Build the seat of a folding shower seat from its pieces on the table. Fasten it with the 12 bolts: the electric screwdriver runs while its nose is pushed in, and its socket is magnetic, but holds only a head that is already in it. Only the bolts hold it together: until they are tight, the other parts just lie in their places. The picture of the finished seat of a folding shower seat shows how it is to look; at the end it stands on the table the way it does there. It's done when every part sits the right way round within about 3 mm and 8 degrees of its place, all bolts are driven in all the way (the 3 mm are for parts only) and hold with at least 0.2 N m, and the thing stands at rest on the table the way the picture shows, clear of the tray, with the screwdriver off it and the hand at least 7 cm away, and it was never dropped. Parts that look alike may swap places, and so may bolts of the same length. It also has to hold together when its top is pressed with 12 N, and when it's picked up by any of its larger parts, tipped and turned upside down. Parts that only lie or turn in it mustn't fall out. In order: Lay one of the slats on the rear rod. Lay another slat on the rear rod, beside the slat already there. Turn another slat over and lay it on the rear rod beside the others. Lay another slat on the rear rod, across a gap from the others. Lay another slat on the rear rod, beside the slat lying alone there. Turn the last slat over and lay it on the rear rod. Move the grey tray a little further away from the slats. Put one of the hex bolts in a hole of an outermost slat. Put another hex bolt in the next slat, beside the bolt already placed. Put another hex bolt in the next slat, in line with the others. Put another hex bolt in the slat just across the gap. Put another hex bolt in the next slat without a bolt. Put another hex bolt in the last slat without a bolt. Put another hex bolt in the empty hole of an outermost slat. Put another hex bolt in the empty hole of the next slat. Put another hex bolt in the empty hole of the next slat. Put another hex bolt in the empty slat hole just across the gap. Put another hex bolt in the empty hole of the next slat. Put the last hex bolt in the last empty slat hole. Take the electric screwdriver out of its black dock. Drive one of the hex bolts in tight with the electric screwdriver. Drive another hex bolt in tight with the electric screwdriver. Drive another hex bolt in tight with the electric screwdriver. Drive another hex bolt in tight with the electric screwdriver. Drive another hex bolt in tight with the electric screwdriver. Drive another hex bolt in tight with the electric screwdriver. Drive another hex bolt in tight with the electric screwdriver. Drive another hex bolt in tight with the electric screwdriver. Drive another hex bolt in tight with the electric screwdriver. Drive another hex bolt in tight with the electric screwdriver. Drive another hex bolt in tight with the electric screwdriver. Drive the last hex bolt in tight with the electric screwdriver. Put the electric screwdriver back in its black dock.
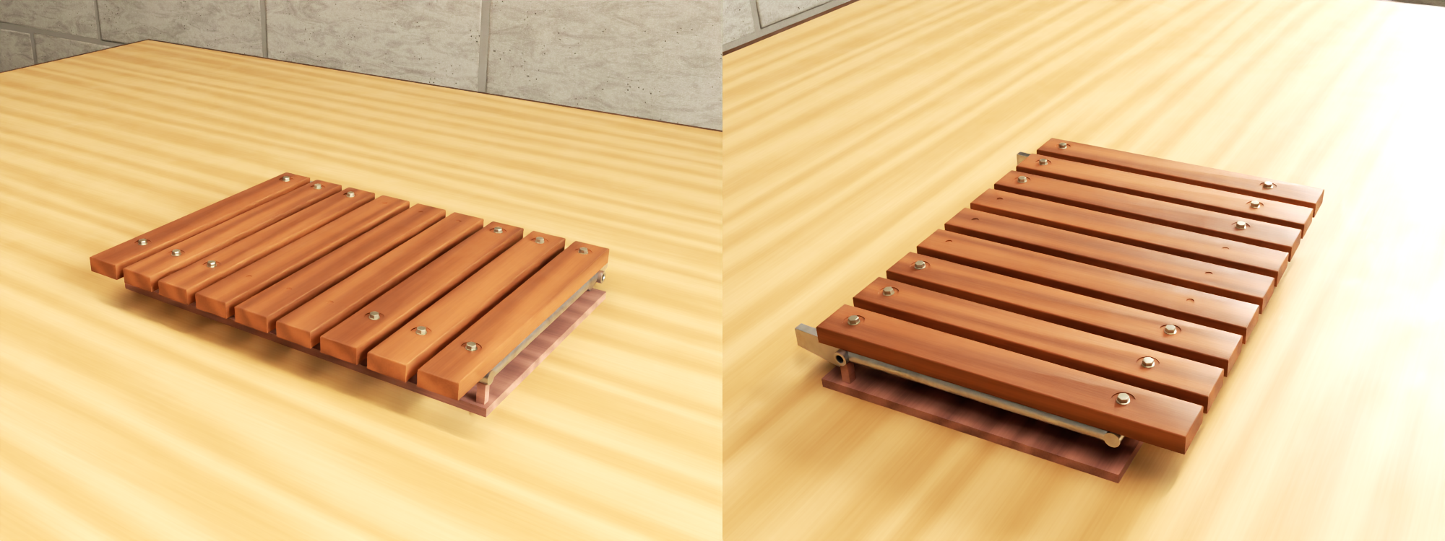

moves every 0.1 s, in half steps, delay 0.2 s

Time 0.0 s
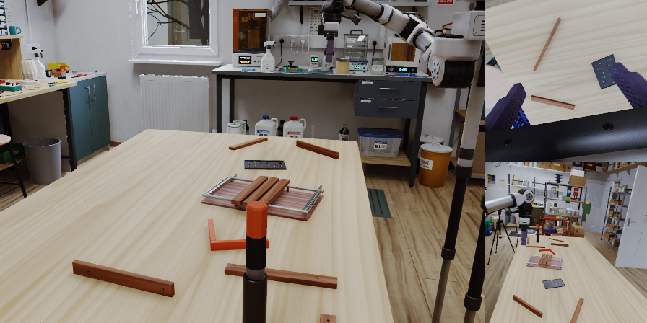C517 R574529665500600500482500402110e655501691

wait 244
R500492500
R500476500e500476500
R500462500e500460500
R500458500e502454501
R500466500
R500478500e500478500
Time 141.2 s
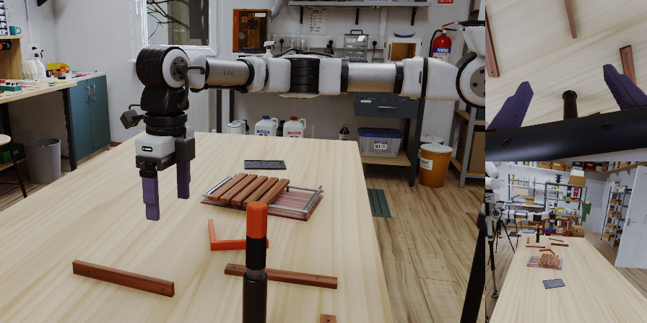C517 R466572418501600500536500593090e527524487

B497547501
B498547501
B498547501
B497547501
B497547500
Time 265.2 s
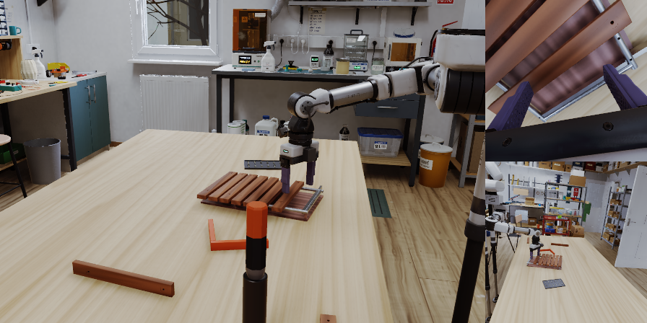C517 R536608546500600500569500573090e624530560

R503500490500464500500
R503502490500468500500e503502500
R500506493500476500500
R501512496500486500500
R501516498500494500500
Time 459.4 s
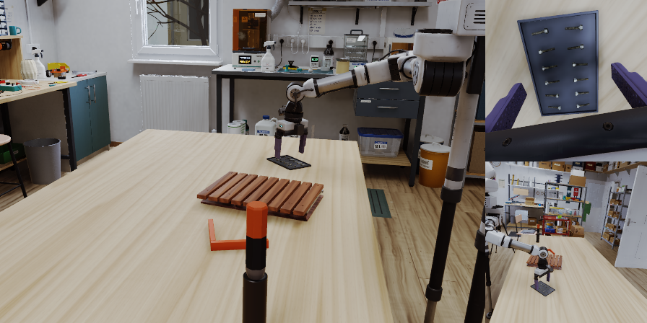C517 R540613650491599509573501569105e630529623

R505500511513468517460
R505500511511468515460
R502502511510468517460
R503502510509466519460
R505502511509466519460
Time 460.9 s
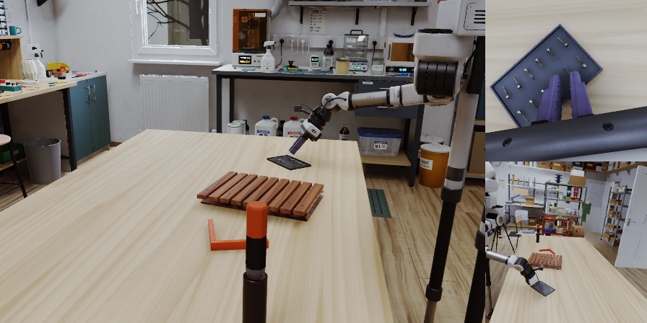C517 R543613659437577492488501599012e653551612

R503502510496466519500
R503502510493466520500
R503502510491468519500
R501502508493470517500
R502502507493472512500
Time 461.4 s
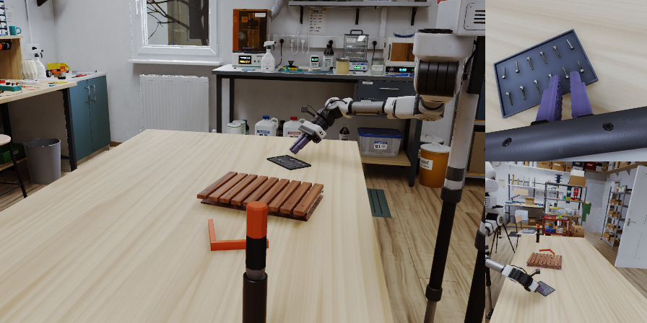C517 R544613661430565469460501592012e643561613

R501500506496480509500
R499500504497488508500
R499500502
hold
hold
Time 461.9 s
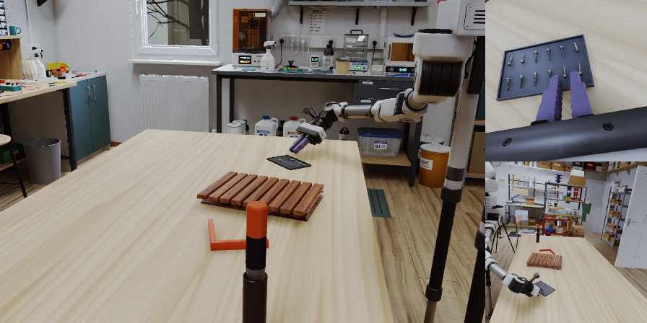C517 R544613663431555453444500583012e631561615

hold
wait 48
R496504495
R490508490
R485510487
R480510483
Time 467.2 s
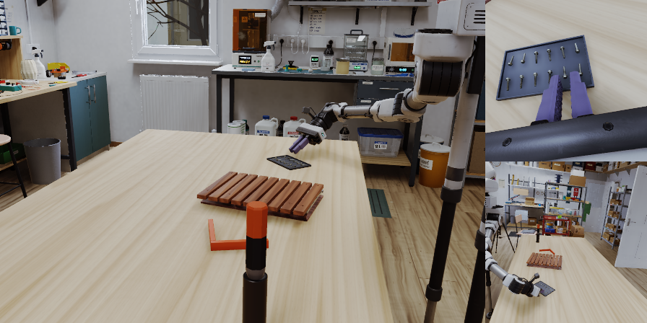C517 R543614662431556454444500583012e632562615

R485510484
R488508489
hold
hold
hold
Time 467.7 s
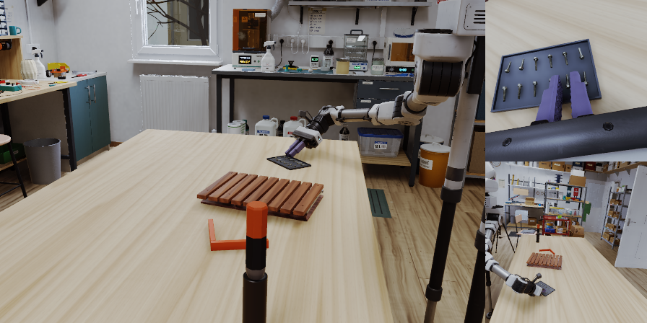C517 R540616658431556453444500583012e632563614

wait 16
R500502500
R500504500
R500506500
hold
R500504500
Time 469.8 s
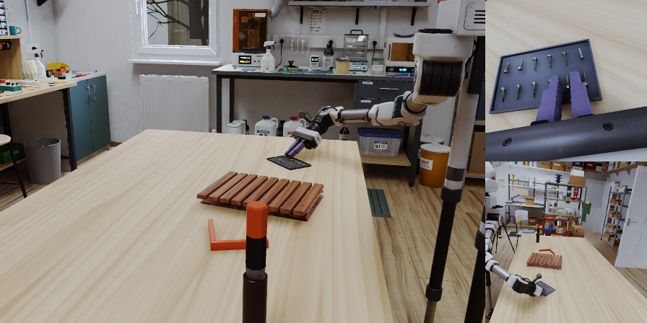C517 R540617659431556453444500583012e631564614

hold
R498502499
hold
hold
hold
hold
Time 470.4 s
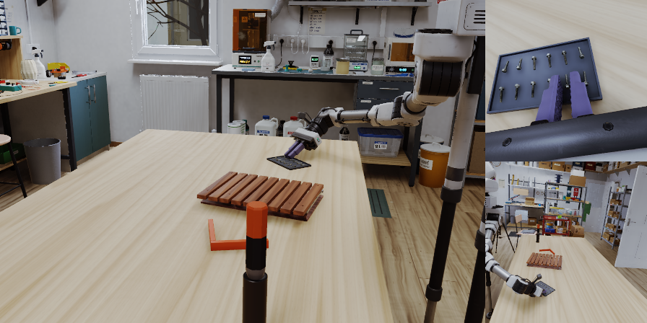C517 R540617658431556453444500583012e631564614

hold
hold
hold
hold
hold
hold
hold
hold
hold
R502502501
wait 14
R498502499
R498504499
hold
hold
hold
hold
hold
hold
hold
hold
hold
hold
hold
hold
R500504500501500498488
hold
hold
R500504500
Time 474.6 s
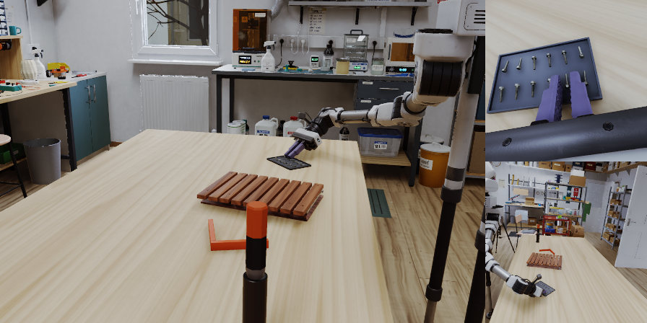C517 R540617658431556453444500583007e631564614

hold
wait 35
R500498500
R500492500
R497478490501500498500
R498468476504500495500
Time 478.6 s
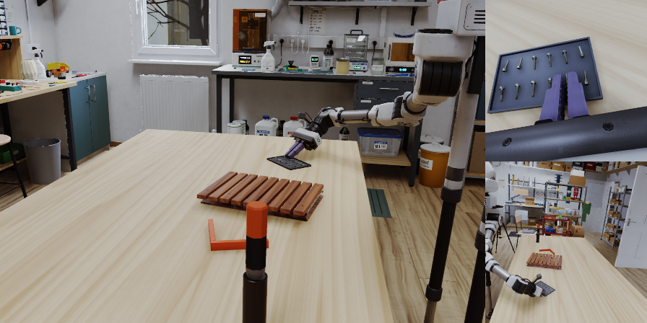C517 R540617658431556454444500583006e632564614

R495470452507500488500
R493476428511500481500
R494482409515500476500
R496486400516500475500
R496490393517500473500
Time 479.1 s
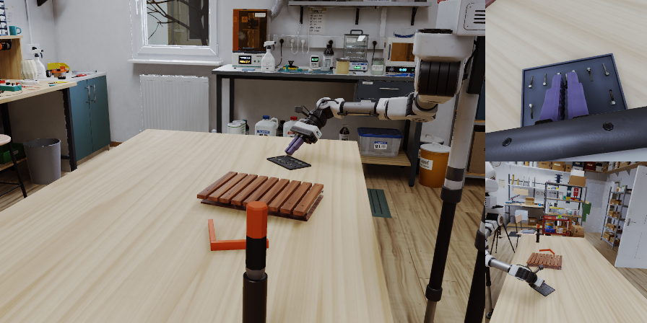C517 R538610641441571461445501583006e645558613

R497492389517500473500
R499490390517498473500
R498488394517498473500
R497492396516500472500
R498494394516502472500e447442525
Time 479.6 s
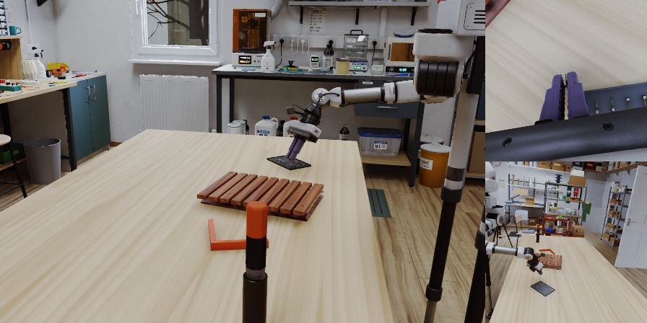C517 R537607611462589474444501583006e649541616

R502496392518500471500
R505496392518500471500
R505494392516500472500
R501492390516502472500e382470513
R499492390517502473500
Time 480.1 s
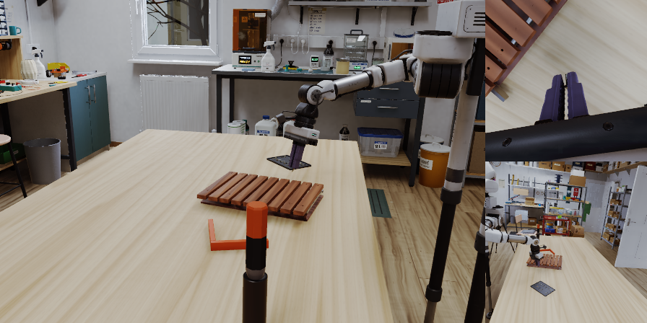C517 R538606582487599489445502583006e630527623

R499494390517500473500
R499494390517500470500
R497492392517502470500
R496492393517502473500
R495492392517500473500
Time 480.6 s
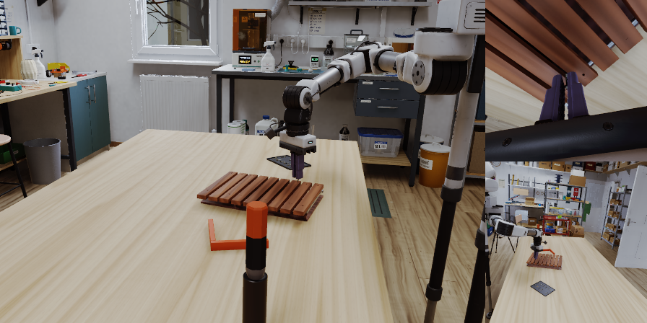C517 R538604553514599506447503584006e589522618

R494494394516500472500
R496494398516500472500e375520406
R498498412515500476500
R499502430511502481500
R500506456505502489500
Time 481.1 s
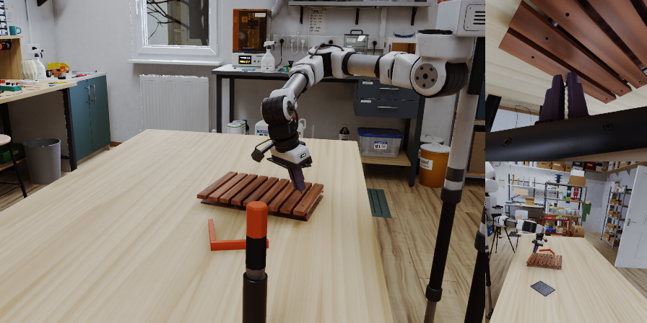C517 R537603528535592519447503585006e554525596

R499514477504500495500
R499512492
R500510497
hold
hold
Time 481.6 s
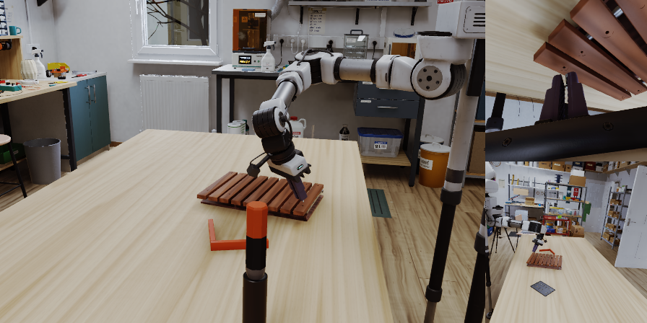C517 R536605522541589522448503585006e547528589

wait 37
R500502500
hold
R498504499
R498506496
R498506496
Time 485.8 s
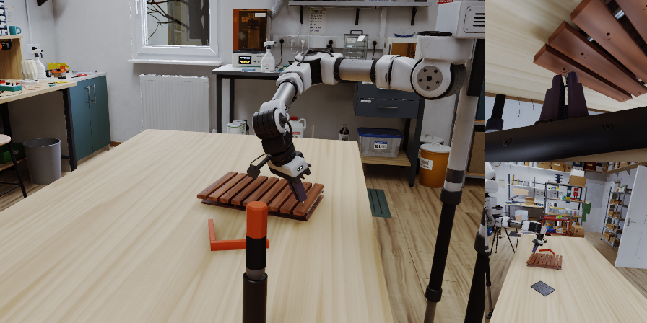C517 R536606522540589522448503585006e547528589

hold
R499502502
R499504502
hold
R500502500
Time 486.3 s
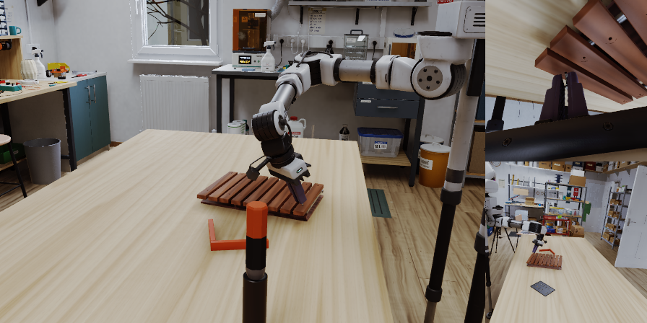C517 R536607522540589522448503585006e547529588

R498502499
R500500497
hold
hold
R502500501
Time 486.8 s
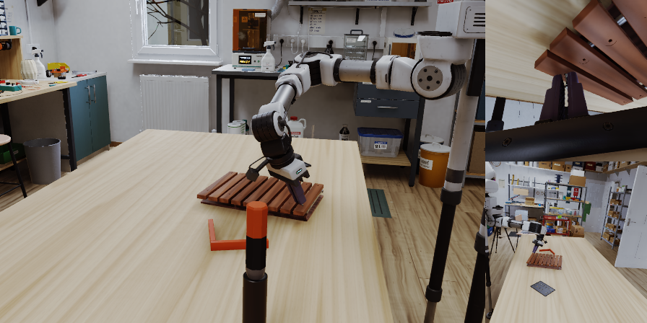C517 R536607521540589522448503585006e547529588

hold
R499502502
hold
R498502499
R500504497
R501504498
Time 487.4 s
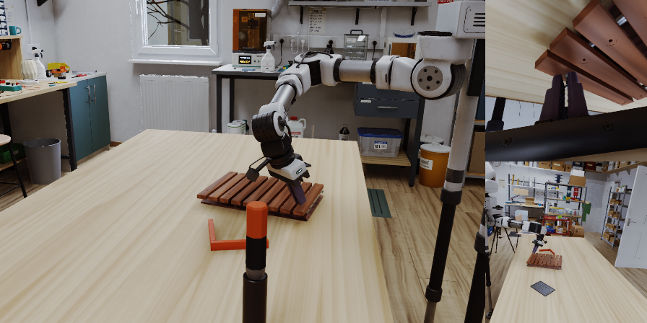C517 R536607521541589522448503585006e547529588

R503504500
R503504500
hold
R500502500
hold
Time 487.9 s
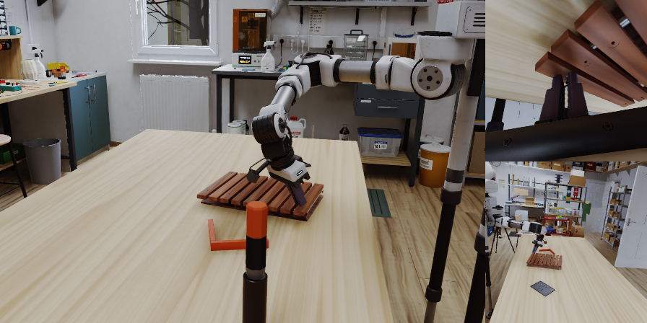C517 R536608521540589522448503585006e546530588

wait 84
R500500500500500500514
R500500500500500500503
R500500500500500500506
hold
hold
hold
hold
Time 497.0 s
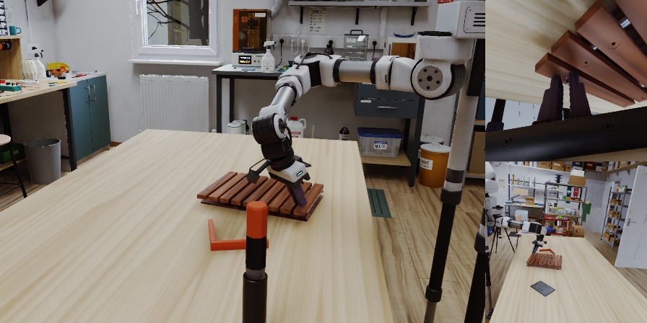C517 R536609521540589522448503585012e546530588

Re495476494
Re489452485
Re488440479
Re489442477
Re492446477
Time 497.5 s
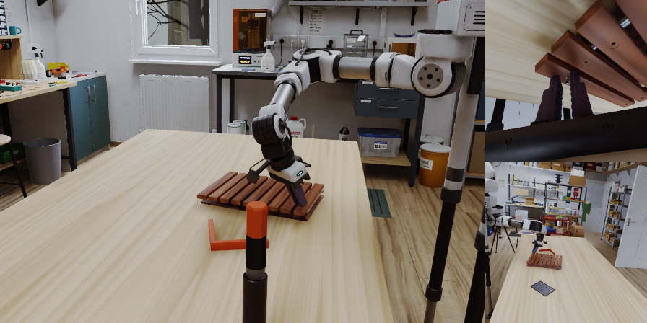C517 R536609521540589522448503585012e545521585

R498490499e496456485
R500486500
R500480510499502502500
R499476524496502505500
R505478548493504510500
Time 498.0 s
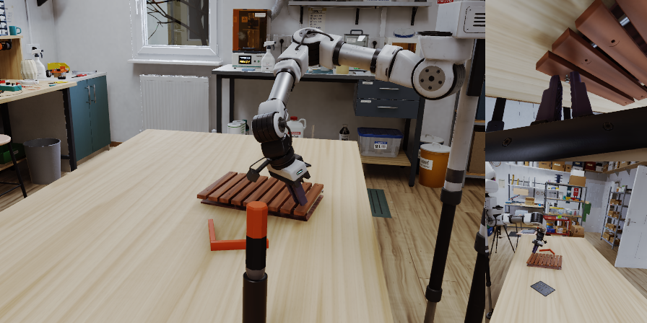C517 R536606522540589522448503585012e544512583

R510486571488506516500
R513494591487506521500
R514498602487508525500
R512500605487508525500
R508500605485508524500
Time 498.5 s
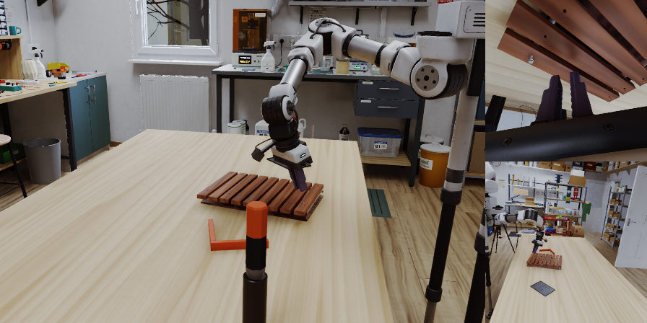C517 R539603542526596511452503588012e566503603

R506500604487508525500
R508500605487508528500
R509502606486508527500
R512502605486508527500
R513506601484506528500
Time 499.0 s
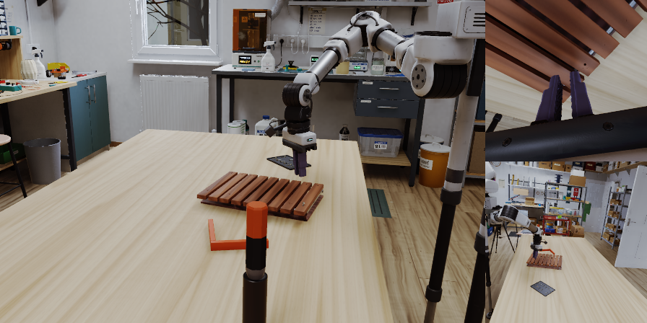C517 R541603570502600496458504591012e604500618

R513510594482506531500
R513516591481506533500
R513518591481506533500
R509518589481504533500
R506516586481504533500
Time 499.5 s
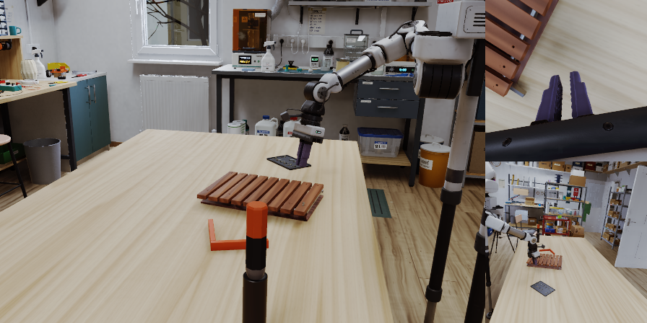C517 R544606596473594480462508592012e641512619

R506514584482504534500
R509514583484502535500
R507516585484502535500
R507516585482502534500e526596472
R505514581485502534500e506570482
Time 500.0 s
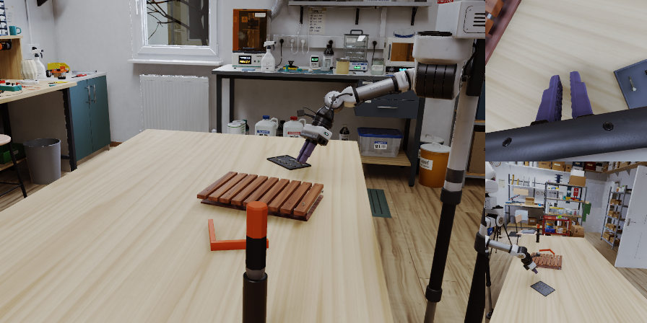C517 R546610619444576467462511592012e662539611

R505514575488500531500
R503510557492500524500
R504508535495500516500
R504504518
R501502506499502502500
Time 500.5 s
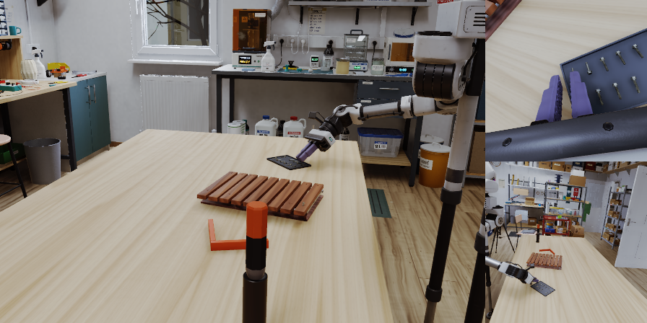C517 R548613636427556461459511591012e661556607

hold
R498500499500500500500
hold
R500500500
hold
hold
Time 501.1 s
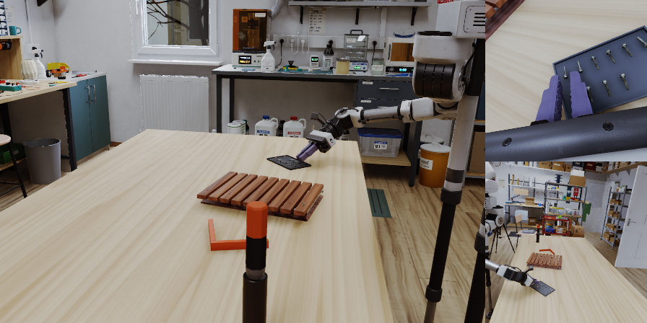C517 R548613637427555461460511591012e661557607

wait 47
R495502496
R489506495500498500500
R481510489500496500500
R478514486500494500500
R482512487
R488508489500496500500
R495502494
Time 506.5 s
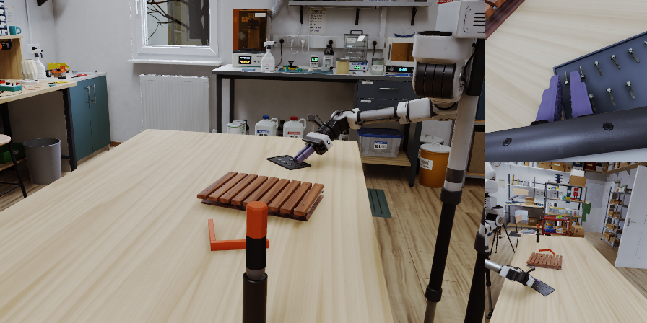C517 R543615634428555458457511589012e657559608

R497500498
hold
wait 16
R500502500
R500504500
R500506500
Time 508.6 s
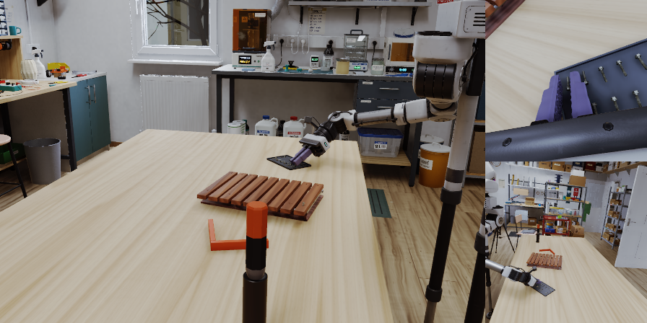C517 R543616633428555458456511589012e656559609

R500506500
hold
R502504501
hold
hold
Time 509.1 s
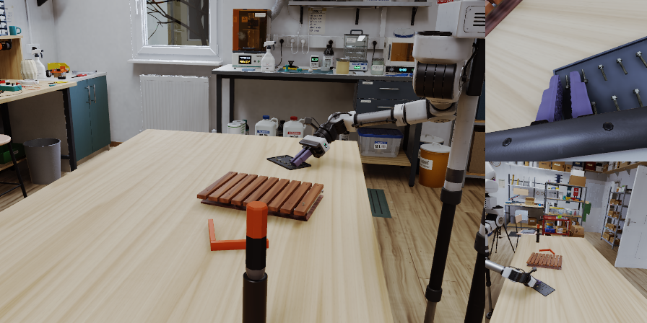C517 R543617634428555458456511589012e656559608

hold
hold
hold
hold
hold
hold
hold
hold
hold
hold
hold
R502502501
R502504501
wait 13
R502504501501500498488
hold
hold
hold
hold
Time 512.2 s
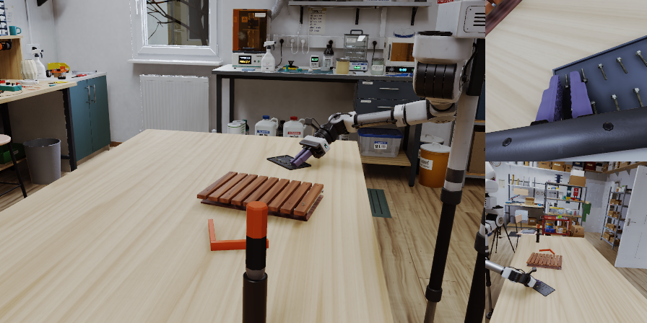C517 R543617633428555458456511589010e656560608

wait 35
R499504502501500498514
R499504502501500498506
hold
hold
hold
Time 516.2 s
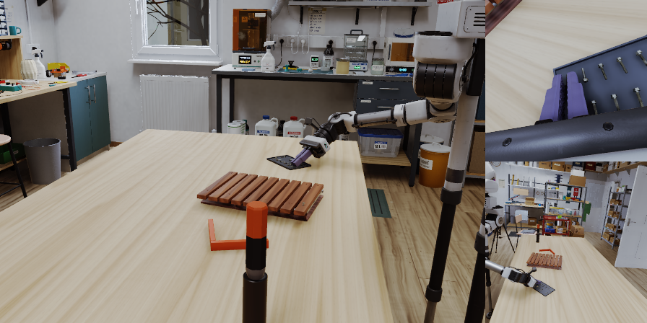C517 R543617634428555457456511589006e656560608

hold
hold
R499498502
R496492502
R496480502
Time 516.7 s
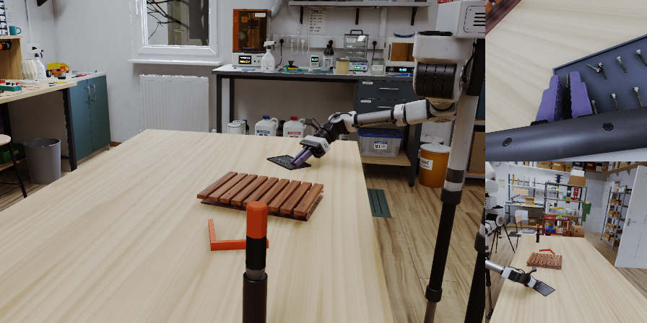C517 R543617634429556458456511589012e656559609

R496470502
R498466503
R498468503
R499478504
R500486503
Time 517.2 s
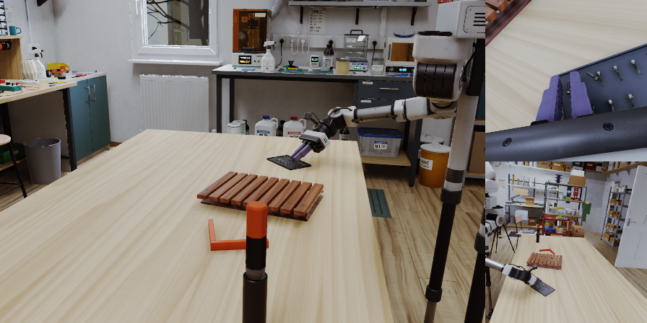C517 R542611634429556458456511589012e657555610

hold
hold
hold
hold
hold
hold
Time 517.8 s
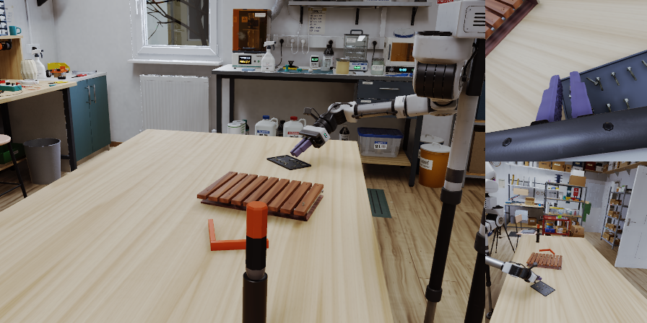C517 R542608635429556458456511589012e657555610

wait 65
R502498507501500498500
R504496518504498495500
R511492535510496490500
R518488553516494485500
R523484567521492481500
R524482569523490482500
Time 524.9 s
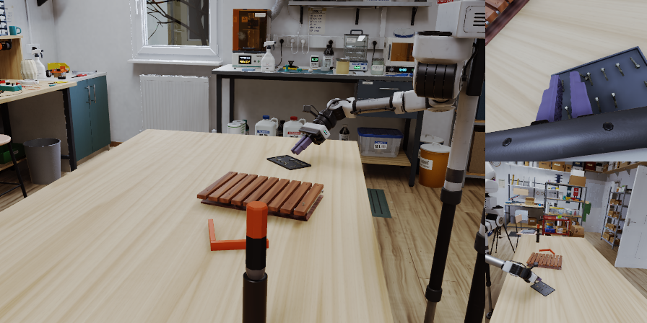C517 R545607642434563460454508589012e654549613

R519486559519492484500
R515492541515494489500
R509496521
hold
hold
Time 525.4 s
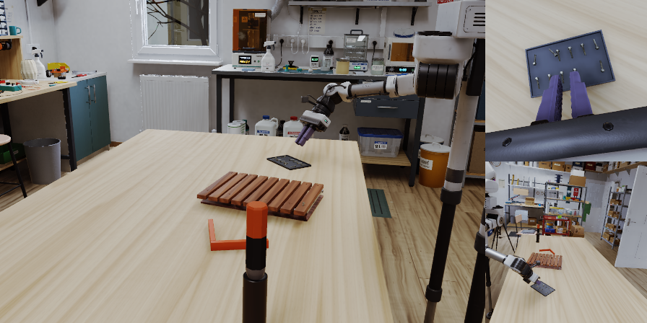C517 R549604655444576467449500586012e649540617

hold
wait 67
R496502502
R489508505501496506500
R477516508499492512500
R461524516497490520500
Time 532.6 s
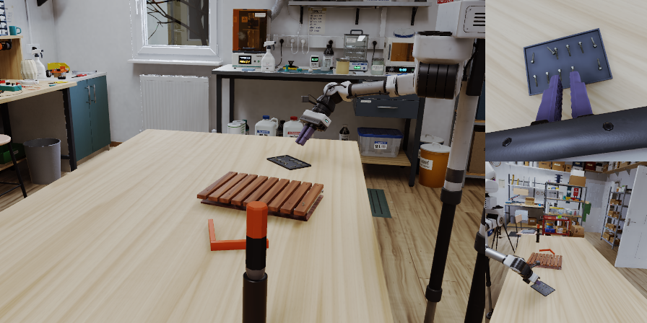C517 R548604656444575466448499585012e648541617

R449528522496488526500
R445532521492488529500
R448530517492488524500
R461522513494492518500
R476512509497496510500
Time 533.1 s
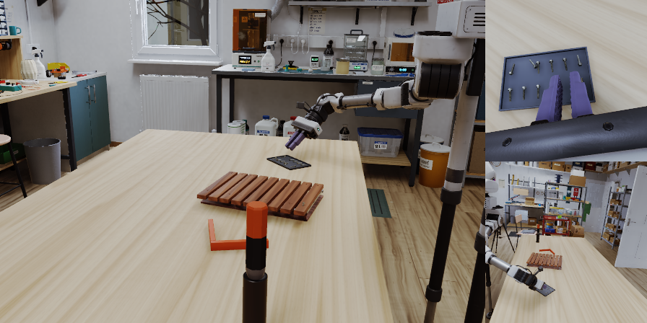C517 R536612661433560456440491580012e631555618

R490504503
R497500500499500502500
hold
hold
hold
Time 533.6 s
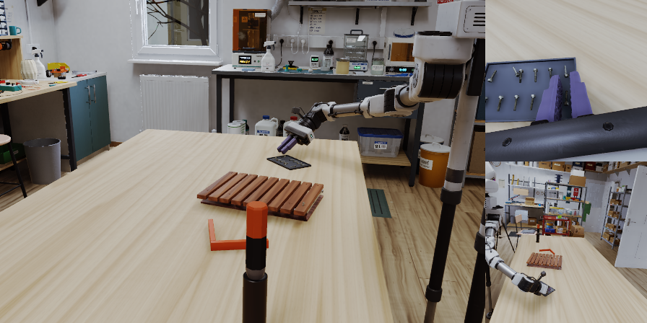C517 R533613662431555454439490579012e624558618

hold
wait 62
R495502496
R489504495
R484508488
R481510486
